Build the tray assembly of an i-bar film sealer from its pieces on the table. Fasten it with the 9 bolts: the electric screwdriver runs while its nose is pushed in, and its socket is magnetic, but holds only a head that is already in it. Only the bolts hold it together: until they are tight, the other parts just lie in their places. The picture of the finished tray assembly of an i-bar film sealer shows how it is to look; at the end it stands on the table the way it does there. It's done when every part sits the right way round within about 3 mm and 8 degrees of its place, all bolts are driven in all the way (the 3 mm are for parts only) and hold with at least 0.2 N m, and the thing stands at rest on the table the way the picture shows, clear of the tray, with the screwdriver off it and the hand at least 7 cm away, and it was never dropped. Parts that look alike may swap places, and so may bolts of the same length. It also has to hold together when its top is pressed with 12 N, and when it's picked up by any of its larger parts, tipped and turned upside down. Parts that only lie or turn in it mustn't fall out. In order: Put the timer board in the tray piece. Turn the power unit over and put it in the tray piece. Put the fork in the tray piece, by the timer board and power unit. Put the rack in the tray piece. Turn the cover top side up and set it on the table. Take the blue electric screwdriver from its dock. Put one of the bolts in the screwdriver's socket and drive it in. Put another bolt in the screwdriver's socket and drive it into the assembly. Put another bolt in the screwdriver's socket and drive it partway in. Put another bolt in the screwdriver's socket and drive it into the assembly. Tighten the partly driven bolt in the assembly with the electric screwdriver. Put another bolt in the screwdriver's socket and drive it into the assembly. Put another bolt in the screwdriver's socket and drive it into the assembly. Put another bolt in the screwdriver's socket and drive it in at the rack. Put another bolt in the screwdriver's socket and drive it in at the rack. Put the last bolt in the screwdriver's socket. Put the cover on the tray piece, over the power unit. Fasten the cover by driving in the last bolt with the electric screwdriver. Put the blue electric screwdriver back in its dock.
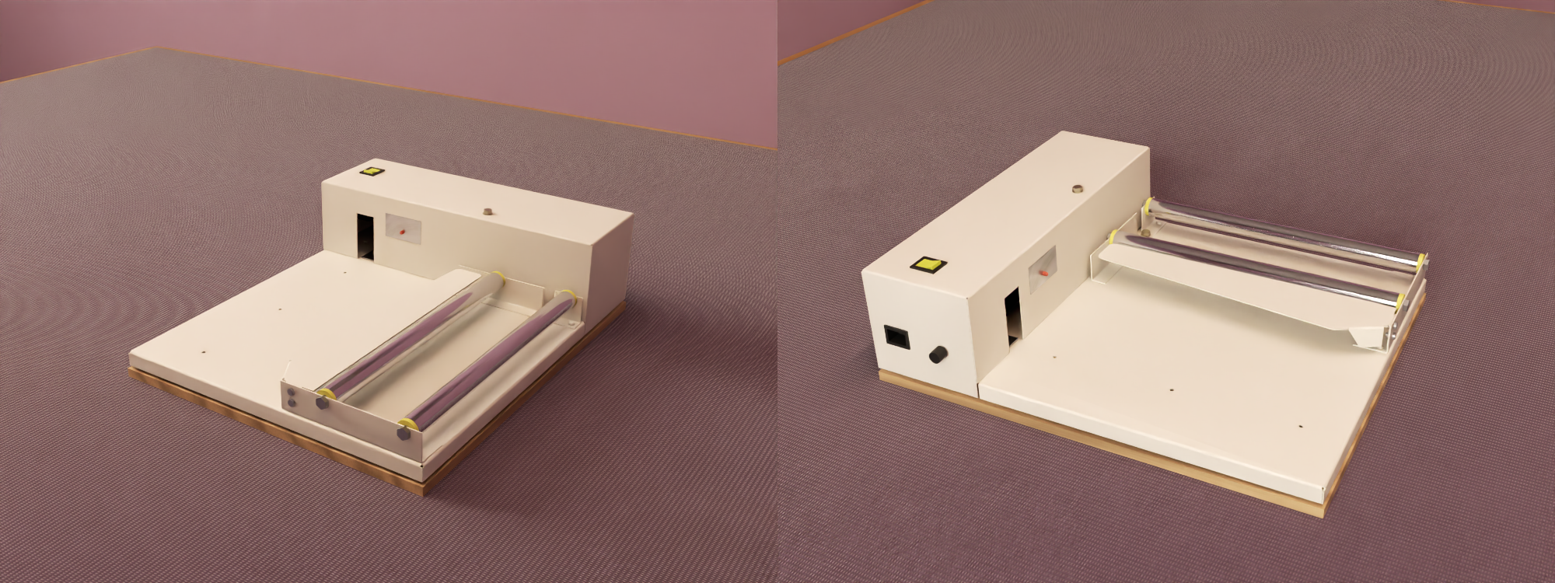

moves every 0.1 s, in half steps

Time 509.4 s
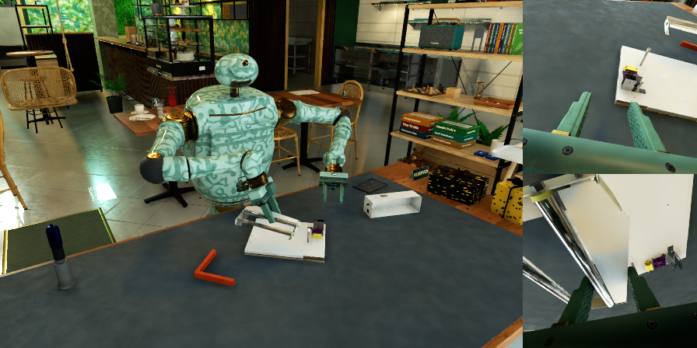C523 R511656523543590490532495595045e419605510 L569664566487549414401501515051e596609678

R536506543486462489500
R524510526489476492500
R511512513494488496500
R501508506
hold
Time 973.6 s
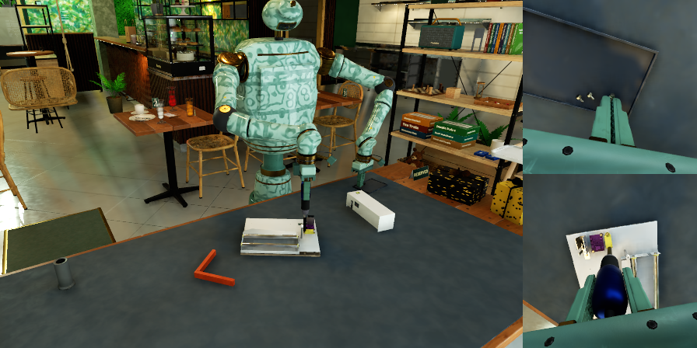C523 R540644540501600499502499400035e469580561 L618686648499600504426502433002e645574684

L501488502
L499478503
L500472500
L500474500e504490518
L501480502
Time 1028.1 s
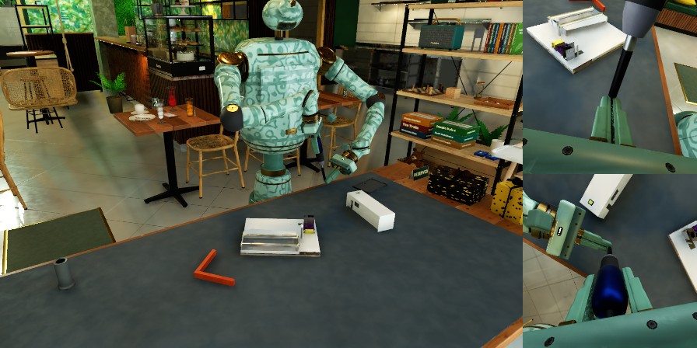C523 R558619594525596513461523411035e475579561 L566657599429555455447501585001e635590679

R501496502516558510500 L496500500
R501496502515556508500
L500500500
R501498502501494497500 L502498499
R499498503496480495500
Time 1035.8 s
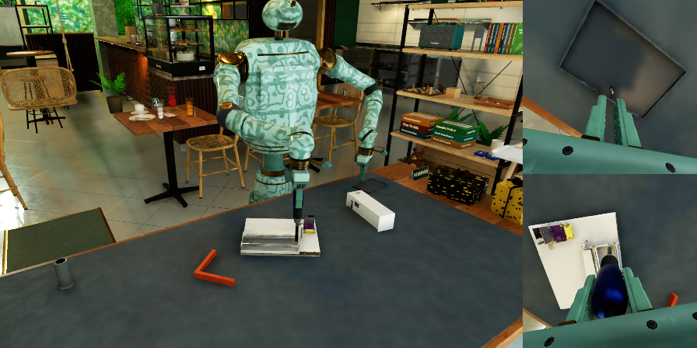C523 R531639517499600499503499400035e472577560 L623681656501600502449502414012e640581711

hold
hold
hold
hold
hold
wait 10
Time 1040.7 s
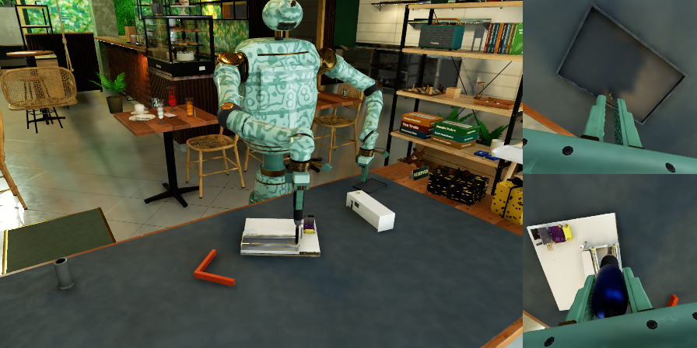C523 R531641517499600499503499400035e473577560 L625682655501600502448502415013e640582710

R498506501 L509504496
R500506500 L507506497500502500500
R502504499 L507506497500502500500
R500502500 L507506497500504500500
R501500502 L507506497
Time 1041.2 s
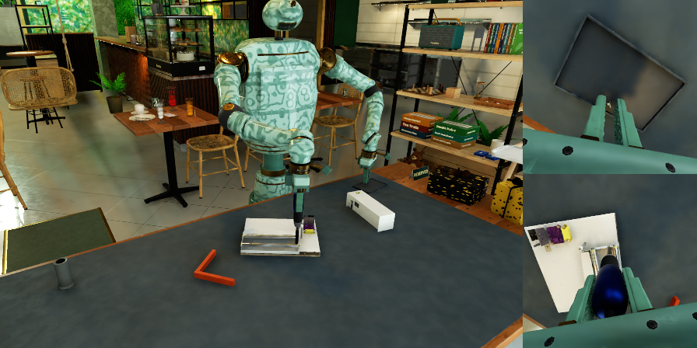C523 R531643516499600499502499400035e474578561 L627684653501600502445502416013e639583709

R499500503 L504508498
R499500503 L500510500
R500502500 L501510502
R500502500 L501506502
R501502502
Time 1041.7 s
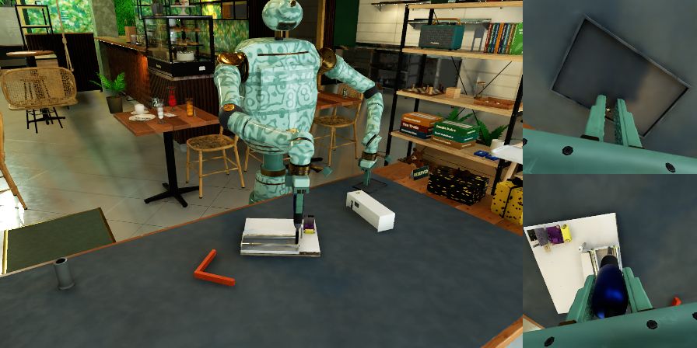C523 R531644517499600499503499400035e474578561 L628686653501600502445502416013e639584708

L500500500
R500500500
R500502500
hold
R500498500
R498498501
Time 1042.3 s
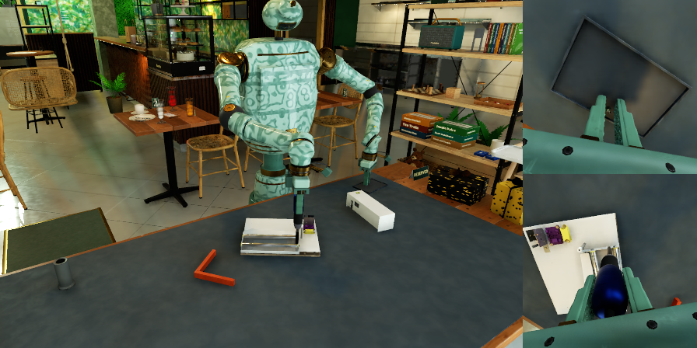C523 R531644517499600499503499400035e475579561 L628686653501600502445502416013e639584708

hold
hold
hold
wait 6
R499500503
R499502503 L498500501500500500497
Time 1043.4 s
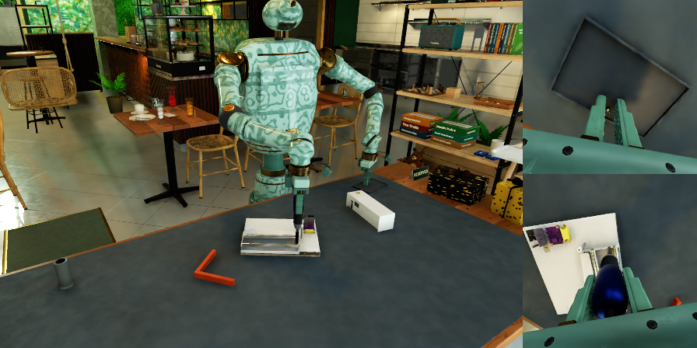C523 R531644517499600499503499400035e474579561 L628686653501600502445502416013e639584708

R496506502 L498500501500500500509
R496510502 L498500501500500500497
R496510502
R499510503 L500498500500500500497
hold
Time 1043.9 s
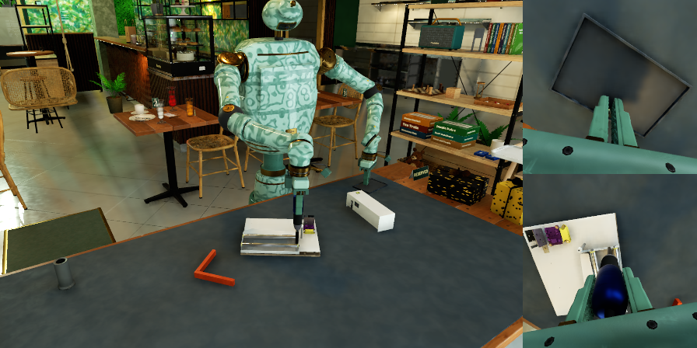C523 R531645517499600499502499400035e474579561 L627686654501600502445502416006e639584708

hold
hold
R496508502
hold
L500496500
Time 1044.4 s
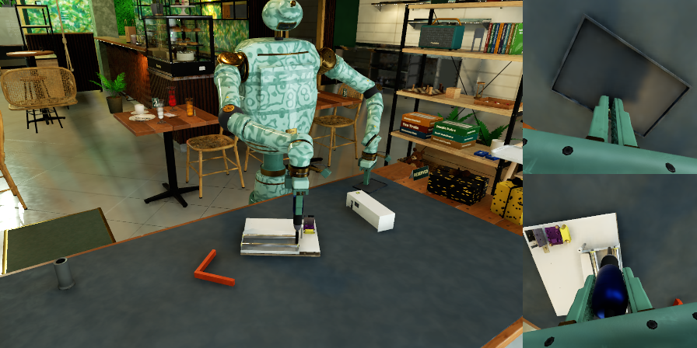C523 R531645517500600499502499400035e474579561 L627686653501600502445502416006e639584708

R497508499 L503492496
L505488493
L509492487
L512498483
L512502483
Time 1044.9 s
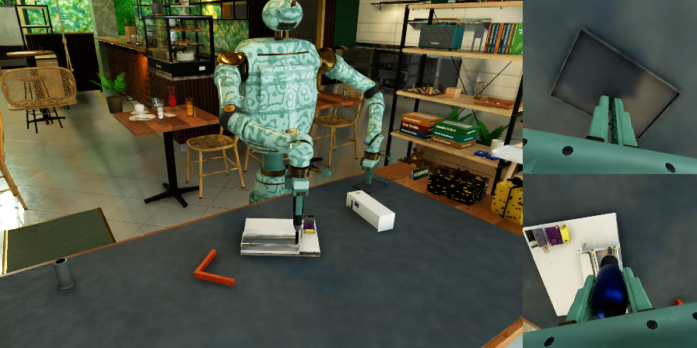C523 R531646517500600499502499400035e475579561 L630684651501600502445502416006e639584707

L507506488
L504508494
R498508501 L501504497500500500507
L500502500
R496508502
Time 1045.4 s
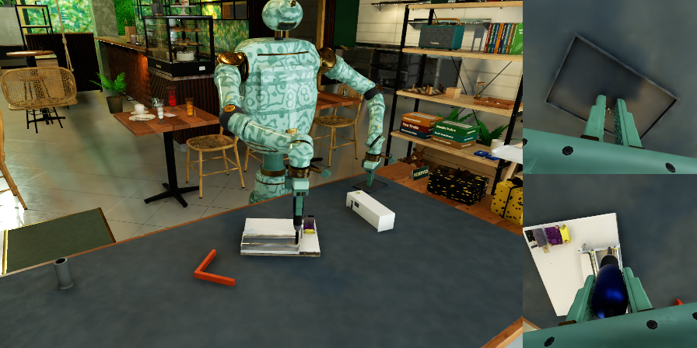C523 R531646517499600499502499400035e475579561 L631686649501600502445502416013e639585705

hold
hold
hold
hold
L499498498
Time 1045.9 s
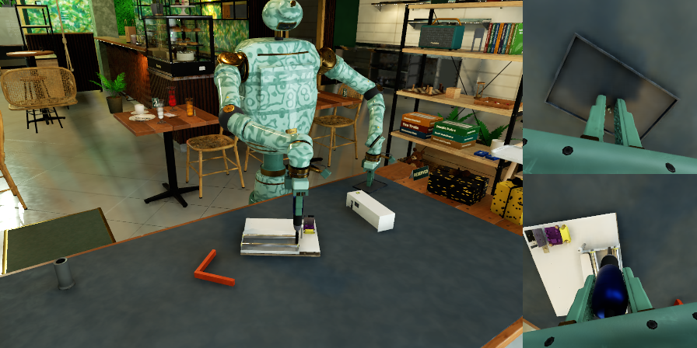C523 R531646517500600499502499400035e474580561 L631686649501600502445502416013e639585705

L499494498
L498488501
L497484504500498500503
L493480503501498502500
L487478506502498504497
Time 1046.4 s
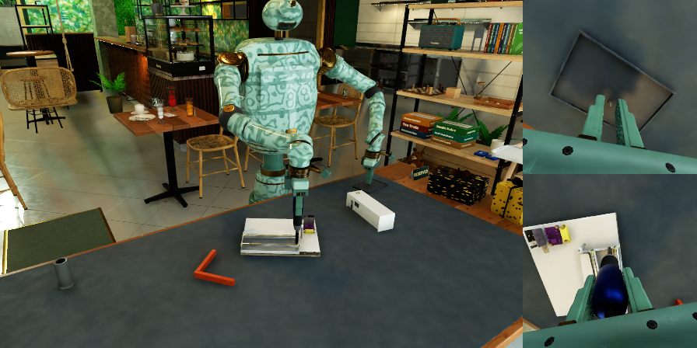C523 R531646517500600499503499400035e474580561 L629682650500600502446502416015e640583707

L486482507502496504500
L486488509504496503500
L488496508
L494502505
L496504502
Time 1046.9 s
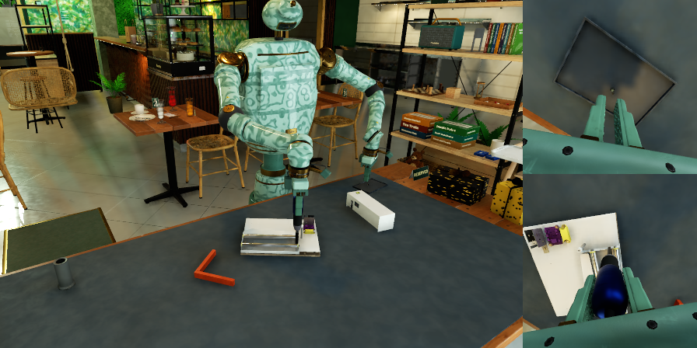C523 R531646517500600499503499400035e474580561 L627680652499600504448503415013e640582708

L498502501500500500503
hold
hold
L500500500500500500497
hold
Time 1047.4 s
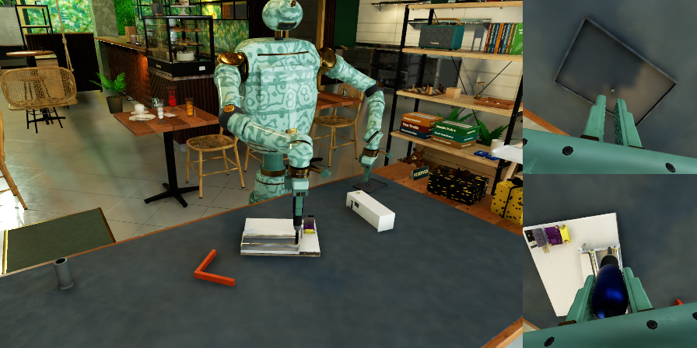C523 R531646517500600499503499400035e474580561 L627681652499600504448503415013e640582708

hold
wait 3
L499498498500500500503
hold
L500500500500500500497
R498504501 L500500500
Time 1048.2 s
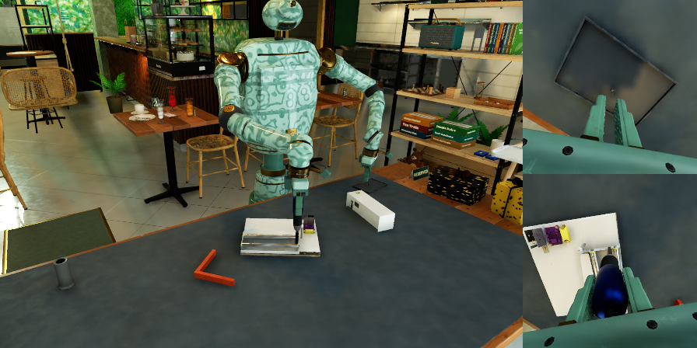C523 R531646517500600499502499400035e474580561 L627681652499600504448503415013e640582708

R500500500
R500496500
R500494500
R498492501
R498490501 L498498501500500500503
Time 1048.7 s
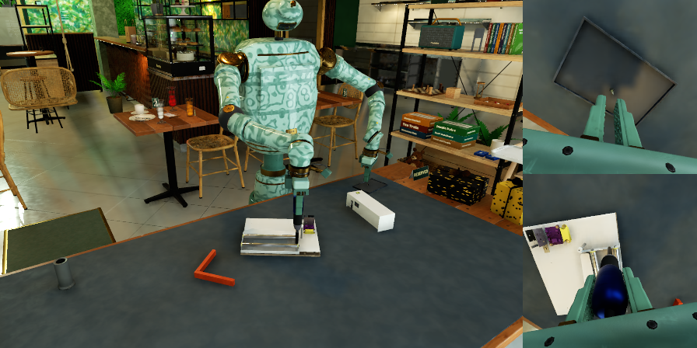C523 R531645517499600499503499400035e474579561 L627681652498600504448503415013e640582708

R498488501
L499500503500500500497
R500494500
hold
hold
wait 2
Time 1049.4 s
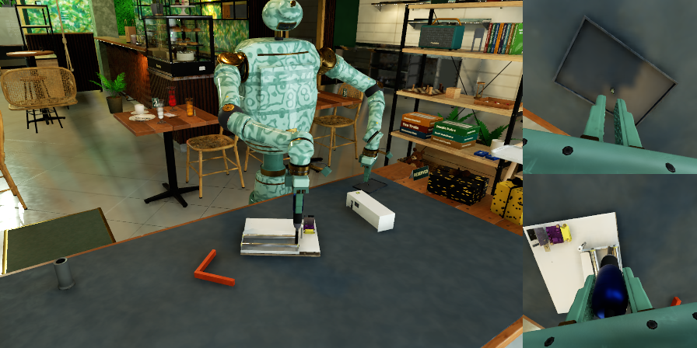C523 R531644517499600499502499400035e474579561 L627681652498600504448503415013e640582708

L500500500498500501503
hold
L501498502500500500497
hold
hold
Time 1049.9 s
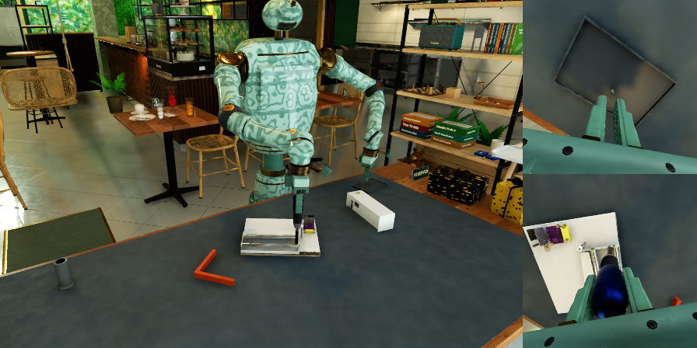C523 R531644517499600499503499400035e474579561 L627680652498600504448502415011e640582708

hold
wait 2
R500492500
R501486502
R501480502
R500478500 L498500501
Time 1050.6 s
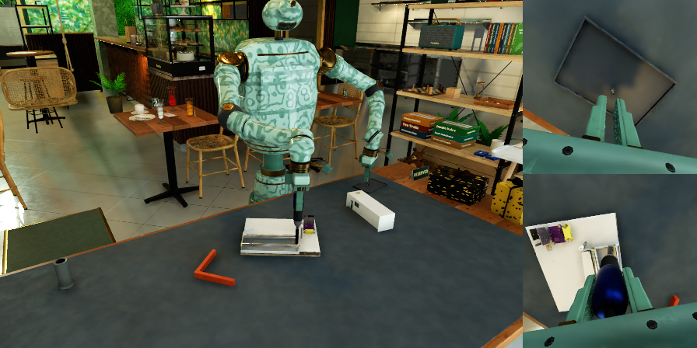C523 R531642517499600499503499400035e474578561 L627680652498600504448502415011e640582708

R500480500
R500484500
hold
hold
hold
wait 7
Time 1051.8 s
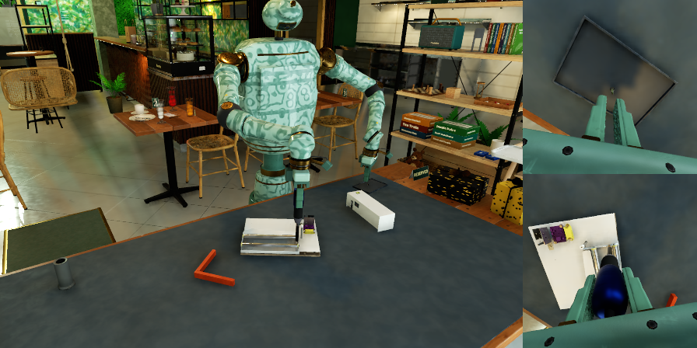C523 R531639517499600499502499400035e473577560 L627681652498600504448502415011e640582708

R497492508500496500500
R495488518500490500500
R490480534500482500500
R484472550500472500500
R480462565500462500500
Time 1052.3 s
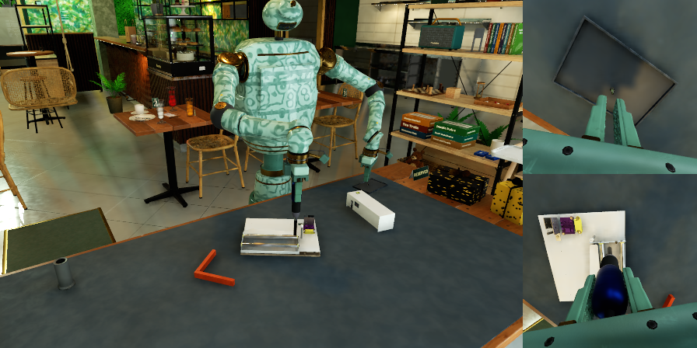C523 R529635523499600498516498401035e466577560 L627681652498600504448502415011e640582708

R478456575502456499500
R479460572502458499500
R482468564503462501500
R488476548501472502500
R492482530500482500500
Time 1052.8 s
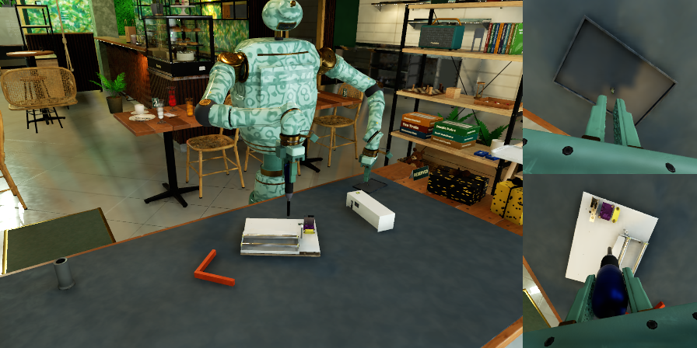C523 R524626541500600498548498412035e454574560 L627681652498600504448502415011e640582708

R494490516
R498494505502496499500
hold
hold
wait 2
R498498501
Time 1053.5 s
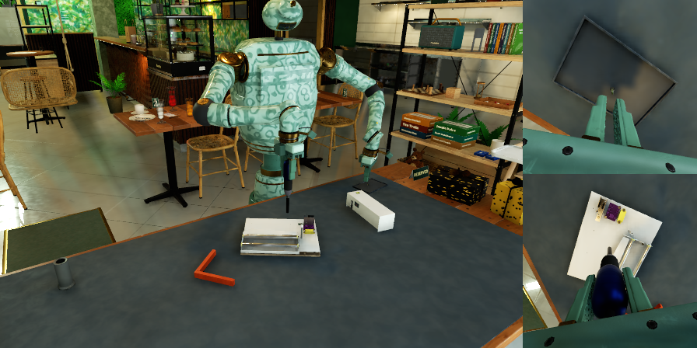C523 R524625542501600499552499415035e453574560 L627681652498600504448502415011e640582708

R501494502e500486496 L500496500
R501486502e500464491 L500490500
R500480500e500454491 L498486501e494494505
Re499462494 L498490501
hold
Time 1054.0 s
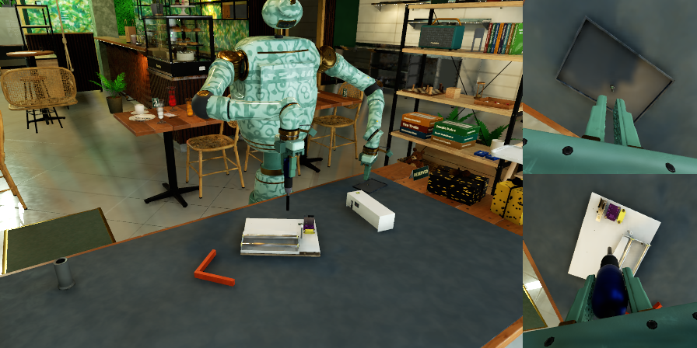C523 R524623543500600499552499415035e452566559 L627678652498600504448502415011e639580709

hold
hold
L501498502
hold
hold
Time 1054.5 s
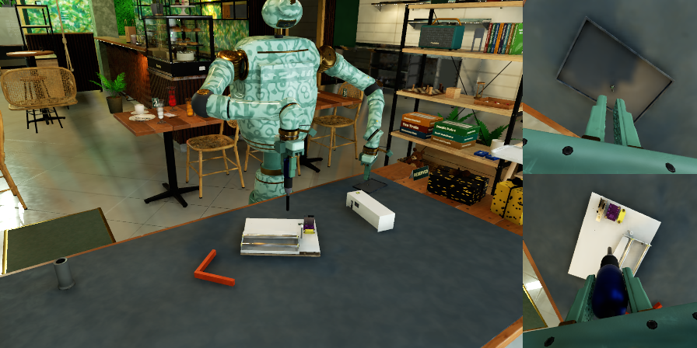C523 R524623543501600499552499415035e452566559 L627678652498600504448502415011e639580709

hold
hold
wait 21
L500502500500492500497
L499506498500480500509
L496510497500472500500
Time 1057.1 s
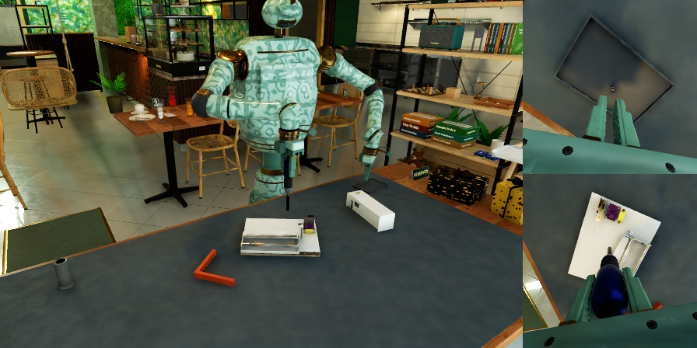C523 R524623542500600499552499415035e452566559 L627679652498600504456502410010e639581709

L499510498500470500500
L499510498500470500500
L497510499500470500500
L496510497500470500500
L498510496500470500503
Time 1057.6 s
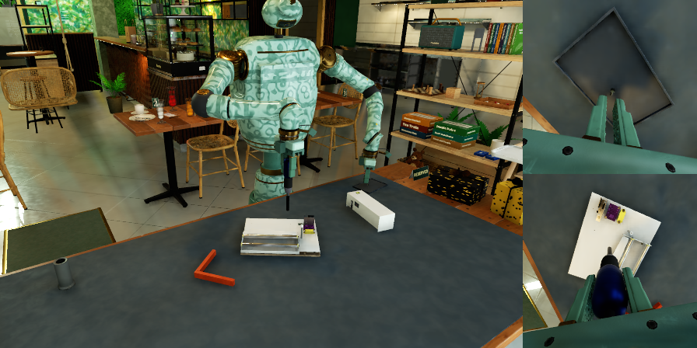C523 R524623542500600499552499415035e452566559 L626682651497600503483502402010e638583708

L498510496500470500500
L499508498499476498497
L500510500
L498510501500498500500
L498508501
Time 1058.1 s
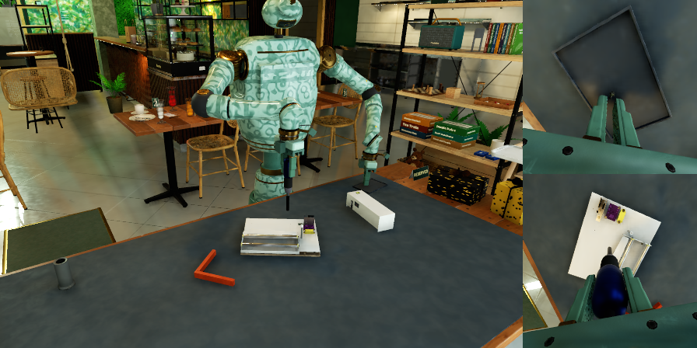C523 R524623542500600499552499415035e452566559 L626685651497600502497502400010e637585708

L500504500
hold
L500500500
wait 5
L499500503
L499502503500500500497
L499502503500500500509
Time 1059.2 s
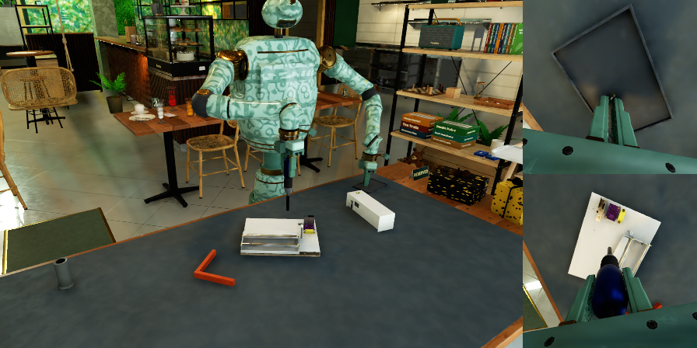C523 R524623542500600499552499415035e452566559 L626686651497600503496502400004e636586707

L500502500498500501497
L500500500498500501497
hold
L500500500500500500497
hold
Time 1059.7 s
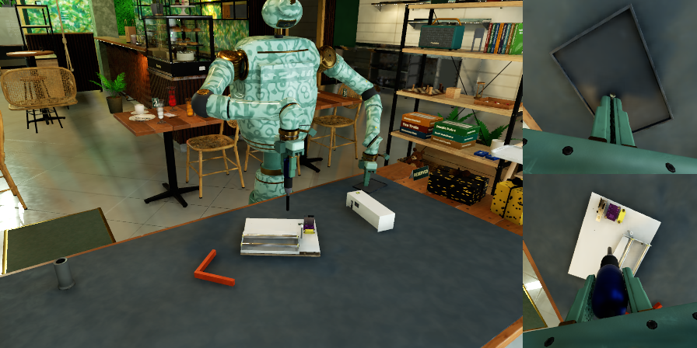C523 R524623542500600499552499415035e452566559 L626686651496600502496502400002e636586707

hold
L498500501500500500509
L498496501
L498492501
L500482500
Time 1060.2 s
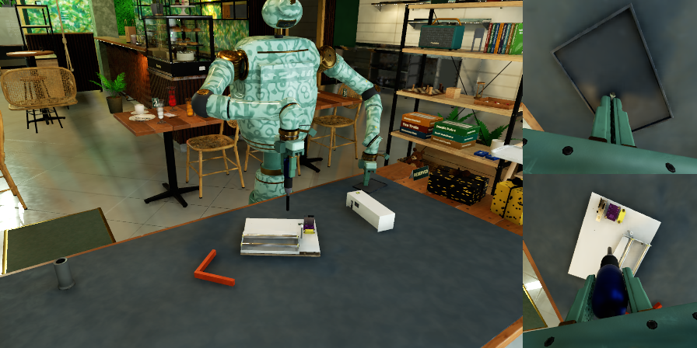C523 R524623542500600499552499415035e452566559 L626686651496600502496502400002e636586708

L502474499
L500474500
L499478503
L499486503
hold
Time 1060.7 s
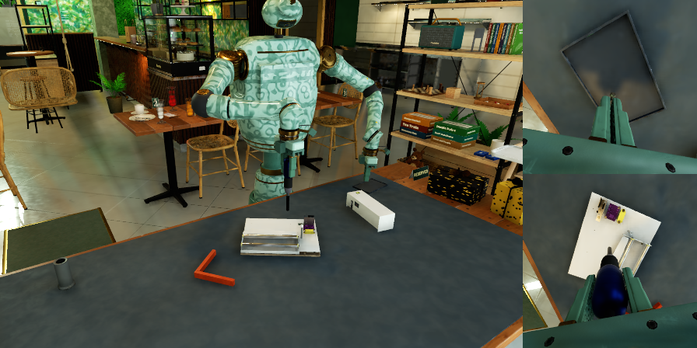C523 R524623542500600499552499415035e452566559 L626680651496600502496502400002e638582709

L500498500
hold
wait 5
R503496505 L497500499500496500500
R506496513 L494498496497490504500
R514494524501498497500 L487496491495480509500
